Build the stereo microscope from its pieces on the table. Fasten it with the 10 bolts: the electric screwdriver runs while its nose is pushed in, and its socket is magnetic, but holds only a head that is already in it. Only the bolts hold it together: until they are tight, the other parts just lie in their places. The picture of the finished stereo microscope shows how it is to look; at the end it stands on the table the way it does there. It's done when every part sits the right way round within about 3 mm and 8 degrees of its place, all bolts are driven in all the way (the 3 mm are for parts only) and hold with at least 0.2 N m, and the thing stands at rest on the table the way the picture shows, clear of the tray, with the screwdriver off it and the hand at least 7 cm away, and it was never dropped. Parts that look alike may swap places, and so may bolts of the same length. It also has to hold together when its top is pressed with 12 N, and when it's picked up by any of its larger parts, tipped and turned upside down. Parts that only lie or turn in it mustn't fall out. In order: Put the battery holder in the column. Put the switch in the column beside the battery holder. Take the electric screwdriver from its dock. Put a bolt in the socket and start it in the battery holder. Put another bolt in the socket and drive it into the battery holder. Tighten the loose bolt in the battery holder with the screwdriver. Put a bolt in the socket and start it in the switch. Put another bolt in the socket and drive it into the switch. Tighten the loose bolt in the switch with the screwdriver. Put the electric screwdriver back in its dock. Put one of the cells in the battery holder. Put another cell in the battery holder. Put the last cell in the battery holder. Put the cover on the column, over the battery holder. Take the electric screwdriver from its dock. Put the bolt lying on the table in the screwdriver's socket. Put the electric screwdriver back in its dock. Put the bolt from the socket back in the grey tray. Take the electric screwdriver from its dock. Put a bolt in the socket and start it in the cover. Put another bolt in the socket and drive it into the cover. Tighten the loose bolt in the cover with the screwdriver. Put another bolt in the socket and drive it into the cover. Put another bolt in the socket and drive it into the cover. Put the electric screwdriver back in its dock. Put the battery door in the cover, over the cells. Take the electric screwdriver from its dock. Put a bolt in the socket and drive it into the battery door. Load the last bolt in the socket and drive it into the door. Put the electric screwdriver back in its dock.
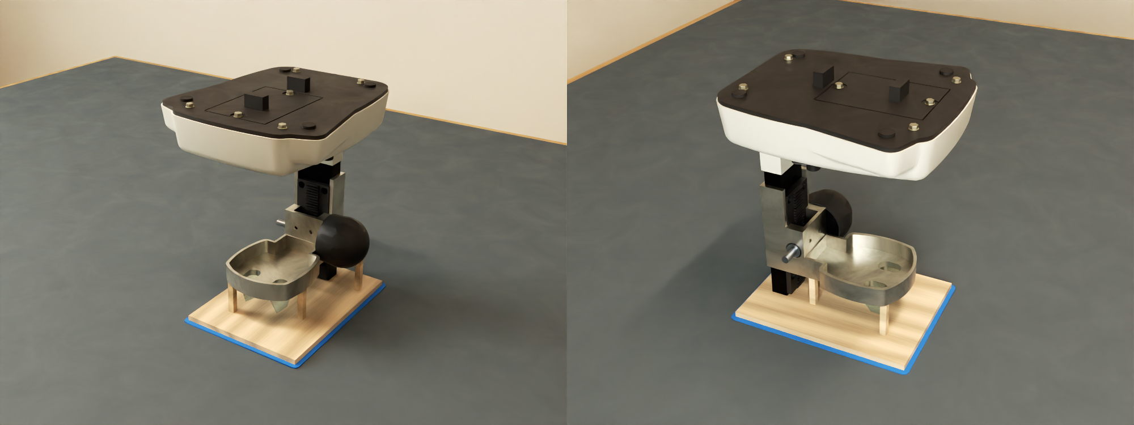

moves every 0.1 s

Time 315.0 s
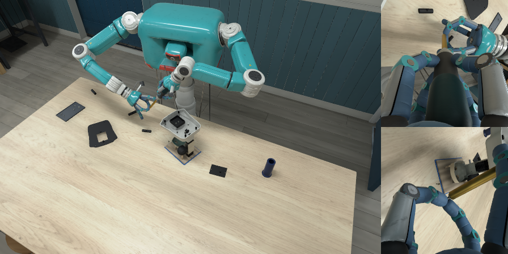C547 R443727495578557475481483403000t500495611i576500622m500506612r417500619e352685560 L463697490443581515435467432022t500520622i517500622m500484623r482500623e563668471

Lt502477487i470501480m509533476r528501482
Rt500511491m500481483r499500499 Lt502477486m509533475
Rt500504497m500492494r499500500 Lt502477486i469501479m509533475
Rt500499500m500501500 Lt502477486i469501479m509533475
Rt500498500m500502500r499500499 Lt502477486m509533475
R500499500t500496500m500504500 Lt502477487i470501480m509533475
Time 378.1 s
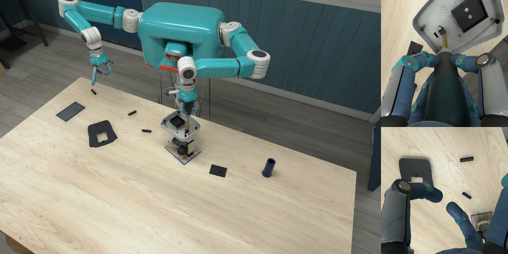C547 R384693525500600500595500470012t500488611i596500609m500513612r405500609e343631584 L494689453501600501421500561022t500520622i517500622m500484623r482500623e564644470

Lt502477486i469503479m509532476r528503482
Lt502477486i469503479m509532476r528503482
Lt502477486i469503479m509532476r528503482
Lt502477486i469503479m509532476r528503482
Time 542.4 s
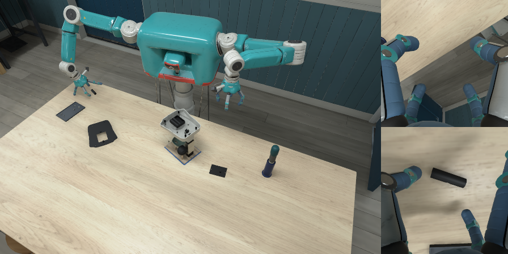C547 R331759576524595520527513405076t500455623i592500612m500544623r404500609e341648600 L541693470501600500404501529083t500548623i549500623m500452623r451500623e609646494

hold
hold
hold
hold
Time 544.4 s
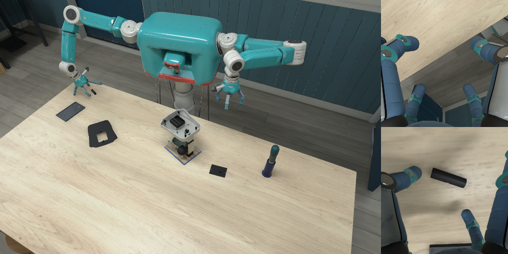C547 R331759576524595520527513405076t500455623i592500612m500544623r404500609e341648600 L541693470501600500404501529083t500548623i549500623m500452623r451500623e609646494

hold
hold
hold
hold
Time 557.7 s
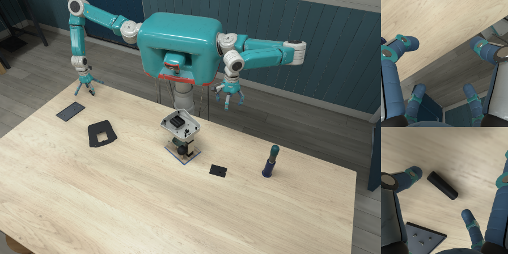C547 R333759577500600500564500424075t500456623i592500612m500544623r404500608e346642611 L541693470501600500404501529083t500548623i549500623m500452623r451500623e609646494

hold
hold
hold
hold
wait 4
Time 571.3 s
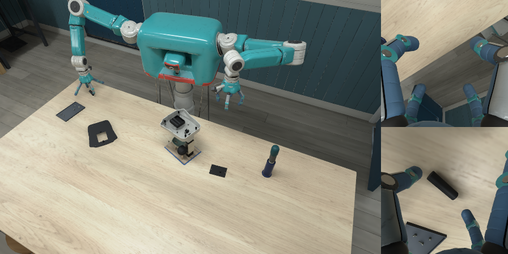C547 R333759577500600500564500424075t500456623i592500612m500544623r404500608e346642611 L541693470501600500404501529083t500548623i549500623m500452623r451500623e609646494

hold
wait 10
R500499501500493500500
R500499501500482501500
R499498501499470502500
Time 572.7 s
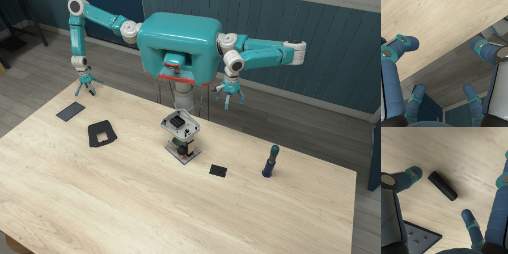C547 R333759577500600500570500429075t500456623i592500612m500544623r404500608e346642611 L541693470501600500404501529083t500548623i549500623m500452623r451500623e609646494

R500497501499460502500
R500497502499455503500
R500497501500454503500e503500506
R501497501500453503500
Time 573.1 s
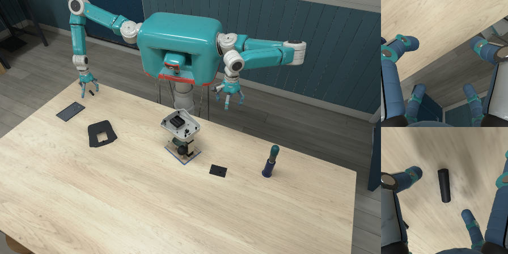C547 R333758578497600498599503490075t500456623i592500612m500544623r404500608e347642612 L541693470501600500404501529083t500548623i549500623m500452623r451500623e609646494

R500497500500454503500
R500497501501454504500
R500497501501453504500
R500497501501453504500
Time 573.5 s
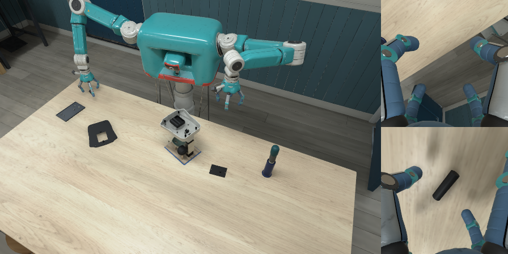C547 R333758577494600495583508556075t500456623i592500612m500544623r404500608e347641613 L541693470501600500404501529083t500548623i549500623m500452623r451500623e609646494

R500497501501453505500
R500497501502454505500
R501497501502454505500
R501497501503455506500
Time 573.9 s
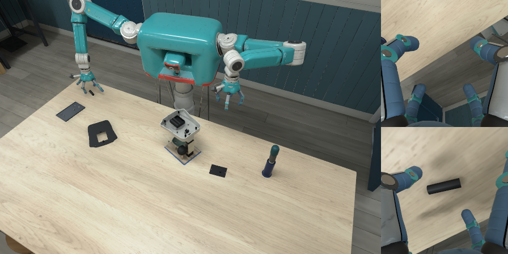C547 R333757578491599493534510593075t500456623i592500612m500544623r404500608e348640614 L541693470501600500404501529083t500548623i549500623m500452623r451500623e609646494

R501497501503454506500
R501497501503454506500e502499504
R501497501504454506500
R500501500503461506500
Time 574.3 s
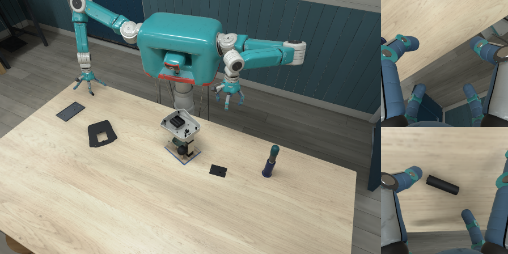C547 R333757578488599490466505594075t500456623i592500612m500544623r404500608e349639615 L541693470501600500404501529083t500548623i549500623m500452623r451500623e609646494

R501508501502473504500
R500512501502486502500
R500513500501495501500
R499511500500499500500
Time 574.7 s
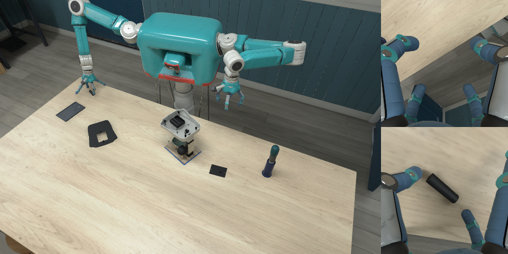C547 R333762578486598489436499577075t500456623i592500612m500544623r404500608e346642611 L541693470501600500404501529083t500548623i549500623m500452623r451500623e609646494

R500507500
R501504501
hold
hold
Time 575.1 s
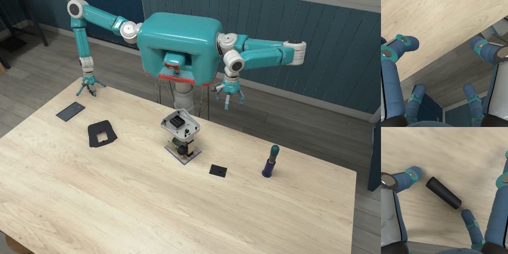C547 R333764578487599489436500577075t500456623i592500612m500544623r404500608e345644609 L541693470501600500404501529083t500548623i549500623m500452623r451500623e609646494

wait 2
Rt500505500m500495501
Rt500512500m500488501
Rt500512499m500488500
Rt500513500m500488500
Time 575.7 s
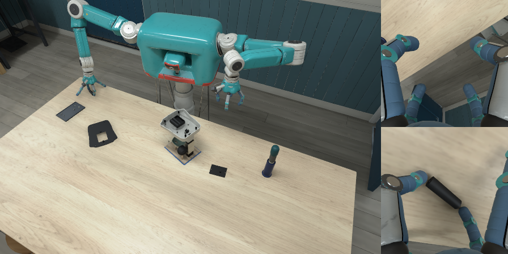C547 R333764578487599489436500577058t500465623i592500612m500536624r404500608e345644609 L541693470501600500404501529083t500548623i549500623m500452623r451500623e609646494

Rt500503499m500496499
Rt500506499i502500498m500491498r503500503
Rt500508497i499500501m500487496r505500504
Ri496500503m500488497
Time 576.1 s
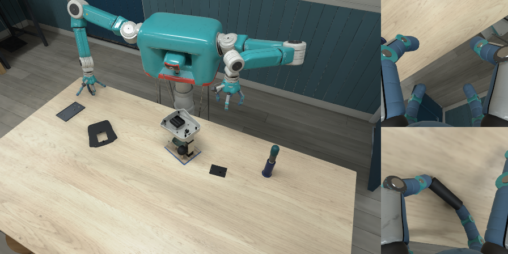C547 R333764578487599489436500577048t500470623i591500613m500531623r406500610e345644609 L541693470501600500404501529083t500548623i549500623m500452623r451500623e609646494

Rt500509498i496500503m500488497r505500504
Ri496500503r505500504
Ri495500503r505500504
Rt500508497r505500504
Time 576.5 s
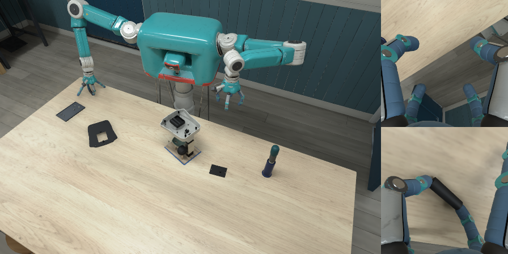C547 R333764578487599489436500577047t500471623i587500616m500531623r410500613e345644609 L541693470501600500404501529083t500548623i549500623m500452623r451500623e609646494

Rr506500504
Ri496500502
Ri495500503
Ri495500503
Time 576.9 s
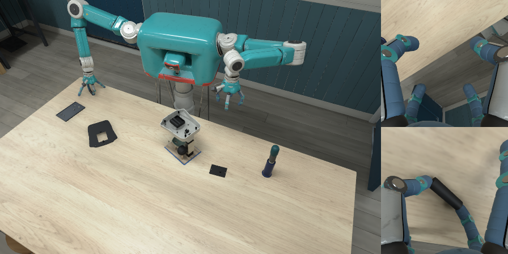C547 R334764578487599489436500577047t500471623i582500619m500531623r411500614e345644609 L541693470501600500404501529083t500548623i549500623m500452623r451500623e609646494

Ri496500502r506500504
Ri498500501
hold
Ri499500500
hold
hold
Ri498500501
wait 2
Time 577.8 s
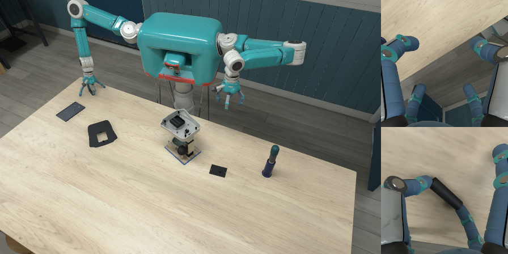C547 R334764578487599490436500577047t500471623i576500622m500531623r411500614e345644609 L541693470501600500404501529083t500548623i549500623m500452623r451500623e609646494

hold
hold
Rt500508498
hold
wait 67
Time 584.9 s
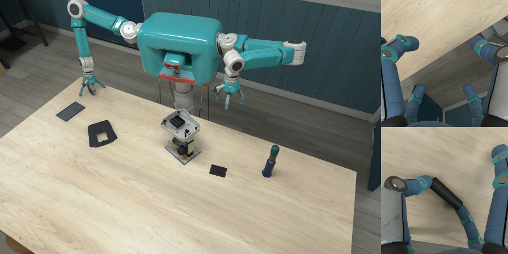C547 R334764578487599490436500577047t500471623i575500622m500531623r411500614e345644609 L541693470501600500404501529083t500548623i549500623m500452623r451500623e609646494

R499498500
R498494500
R498487499
R502479497r506500503
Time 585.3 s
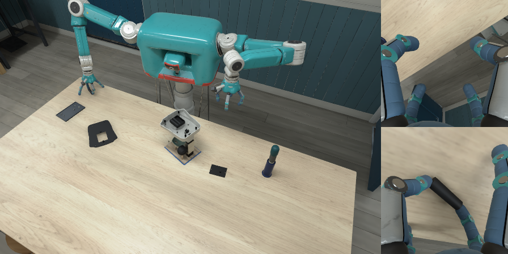C547 R333761578487599489436500577047t500470623i575500622m500531623r416500618e346642611 L541693470501600500404501529083t500548623i549500623m500452623r451500623e609646494

R508473492500500500500r505500503
R513469483501500499500r505500503
R518467474r505500503
R523465469501500498500r503500501
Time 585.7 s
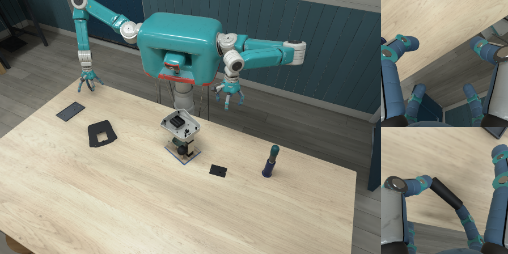C547 R340748569488599490436500577047t500471623i575500622m500531623r422500621e350636616 L541693470501600500404501529083t500548623i549500623m500452623r451500623e609646494

R525463468502500498500
R526462467502500498500r501500500e502501503
R526462467502500497500r502500501
R527462468502500497500
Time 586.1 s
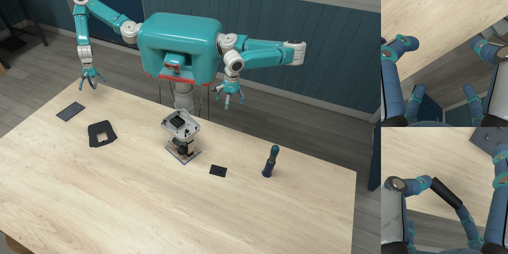C547 R351732555491599493436500577047t500471623i575500622m500531623r424500622e352636617 L541693470501600500404501529083t500548623i549500623m500452623r451500623e609646494

R528463470502500498500
R527463468501500498500
R525462466501500497500
R525463466502500497500
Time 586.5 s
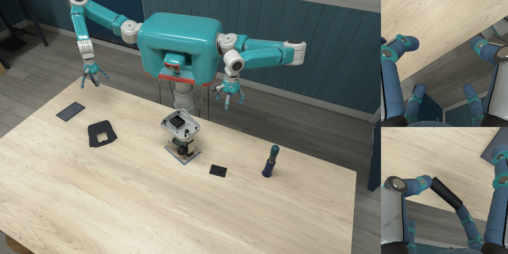C547 R363716541495600496436500577047t500471623i575500622m500531623r425500622e347638611 L541693470501600500404501529083t500548623i549500623m500452623r451500623e609646494

R526465467502500498500
R527467468502500498500
R527468469501500498500
R526467470501500498500
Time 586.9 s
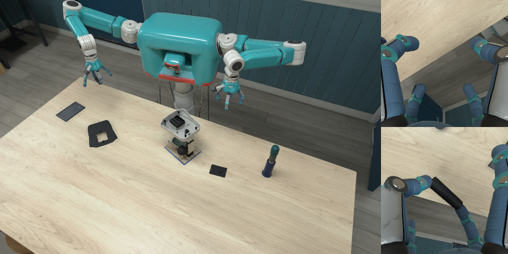C547 R375702527498600498436500577047t500471623i575500622m500531623r425500622e342641594 L541693470501600500404501529083t500548623i549500623m500452623r451500623e609646494

R524469473502500498500e497497459
R518476479501500498500
R511483486
R505491494
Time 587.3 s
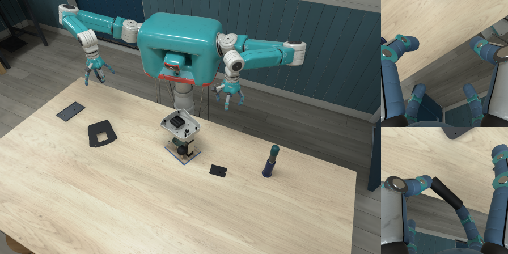C547 R381693519500600500436500577047t500471623i575500622m500531623r425500622e341639580 L541693470501600500404501529083t500548623i549500623m500452623r451500623e609646494

hold
hold
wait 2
R501499500 L502499502 B500500506
R503498495501498500500 L506499504500498500500 B499500518
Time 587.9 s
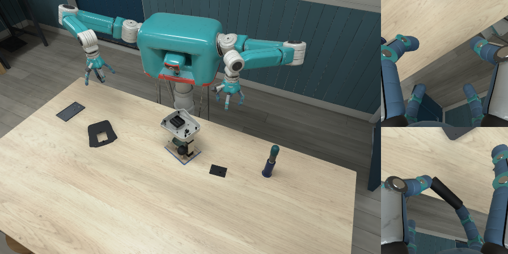C547 R381693519500600500436500577047t500471623i575500622m500531623r425500622e341639579 L541693470501600500404501529083t500548623i549500623m500452623r451500623e609646495

R508498487501496500500 L514498508500496500500 B497500535
R513498482500495500500 L521498513500494500500 B496501549
R516498480499494500500 L522499515500494500500 B496502559
R515499481500494500500 L520499513500495500500 B496504568
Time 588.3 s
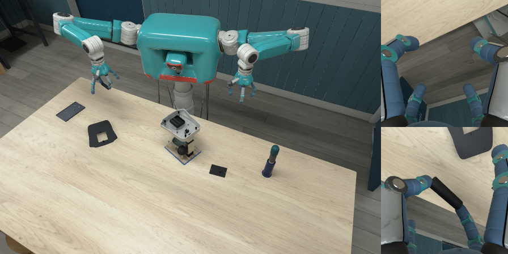C547 R394693501500600500422500562047t500471623i575500622m500531623r425500622e343640552 L560693485501600500400501509083t500548623i549500623m500452623r451500623e621643523

R514499485500495500500 L517498512500496500500 B496505574
R512498491499497500500 L512498510500497500500 B496506574
R509498496 L508499506500498500500 B496509571
R504498500 L504499501 B496511565
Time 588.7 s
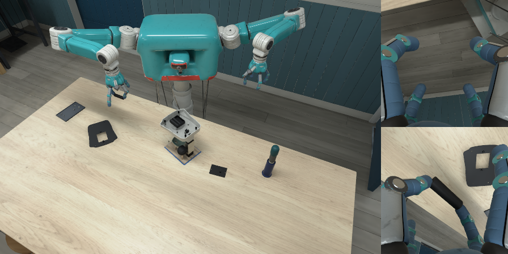C547 R414693483500600500409500541047t500471623i575500622m500531623r425500622e352641520 L579693508501600500401501485083t500548623i549500623m500452623r451500623e627639562

R500499504500501500500 L501499496500501500500 B497513557
R495499508500503500500 L497498492500503500500 B499514547
R490499510500504500500 L495498486500504500500 B501516531
R483499512500506500500 L491499479500506500500
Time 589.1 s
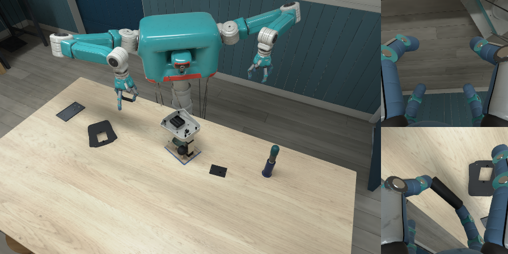C547 R423693478500600500406500533047t500471623i575500622m500531623r425500622e357641507 L585693518501600501403501476083t500548623i549500623m500452623r451500623e627641577

R480499515500506500500 L488499477500507500500
R482498515500505500500 L488498482500506500500
R489497510500504500500 L492497489500504500500
R495498504 L496498494
